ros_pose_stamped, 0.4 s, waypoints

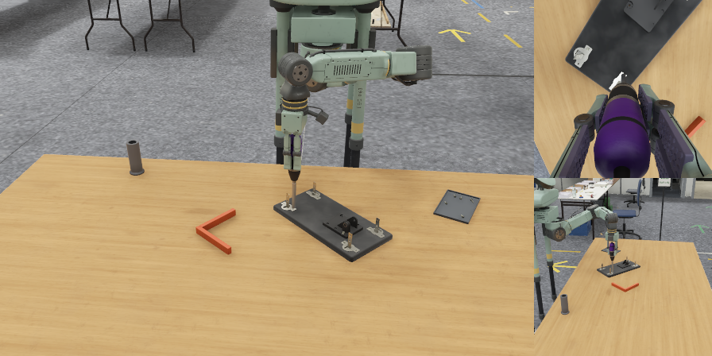R 647 -62 173, 1 1 -100, 99 -14 1, 36. Base. Camera 1823 -5 788, -86 -10 -50, -10 99 -1
pose: {position: {x: 0.6474, y: -0.0618, z: 0.1732}, orientation: {x: -0.755, y: -0.656, z: -0.005, w: 0.001}}
gripper: {position: 0.0356}
base: {forward: 0.0000, left: 0.0000, turn_left: 0.000}

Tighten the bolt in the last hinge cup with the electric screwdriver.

pose: {position: {x: 0.6469, y: -0.0618, z: 0.1734}, orientation: {x: -0.755, y: -0.656, z: 0.004, w: 0.003}}
gripper: {position: 0.0206}
base: {forward: 0.0000, left: -0.0006, turn_left: 0.000}
